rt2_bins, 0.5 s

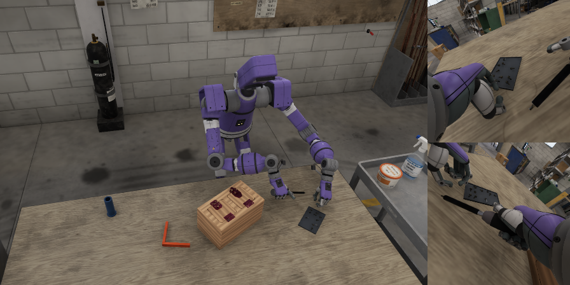R 497 80 42, 0 0 -100, 99 17 0, 0, tips 65 96 78, 21 30 73, 6 27 61, -11 24 59. L 553 274 20, -3 -27 -96, -98 20 -2, 7, tips 18 -31 107, 18 -63 108, 7 -44 74, -10 -40 66. Base. Camera 1487 -604 1386, -73 22 -64, 27 96 3

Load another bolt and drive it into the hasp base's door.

0 138 111 191 89 124 186 255 128 128 128 128 128 128 128 128 128 128 128 128 194 120 138 129 131 84 235 128 128 128 128 128 128 128 128 128 128 128 128 128 128 128
